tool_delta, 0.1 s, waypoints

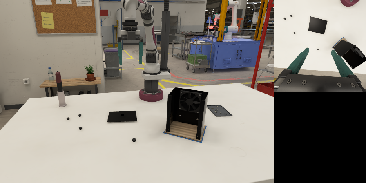R -31 162 853, 0 100 0, 98 0 20, 80. Camera 497, 0 34 94, 100 1 0

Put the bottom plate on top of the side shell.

R506498500
